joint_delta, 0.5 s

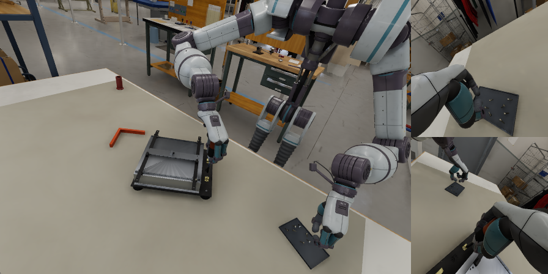R joints 56 48 -67 109 65 -53 -6, 587 -88 161, 0 0 -100, 50 87 0, 22, tips 21 34 153, 33 76 154, 9 77 154. L joints 3 33 -11 116 5 -73 45, 544 336 57, 3 2 -100, -94 -35 -4, 1, tips 24 -42 133, 27 -74 135, 9 -54 93. Torso joints 567. Base. Camera 1074 167 652, -68 -42 -60, -61 78 15

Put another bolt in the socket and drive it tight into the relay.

R500500500501500499501485t501525492i498489496m500487494 L509481479460474538497500t500500500i500500500m500500500 B500500500
